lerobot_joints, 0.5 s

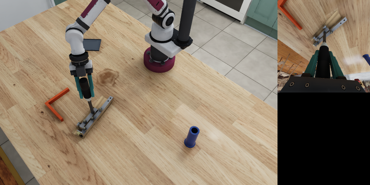R joints 6 30 94 14 56 -95, 476 37 180, 23 33 -92, -83 56 0, 33. Camera 710 585 940, -41 -43 -80, -72 69 0
{"j1.pos": 6.2, "j2.pos": 30.0, "j3.pos": 94.2, "j4.pos": 14.3, "j5.pos": 56.0, "j6.pos": -94.7, "grip.pos": 42}

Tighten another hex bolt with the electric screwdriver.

{"j1.pos": 6.3, "j2.pos": 29.8, "j3.pos": 92.7, "j4.pos": 12.9, "j5.pos": 58.7, "j6.pos": -96.0, "grip.pos": 25}
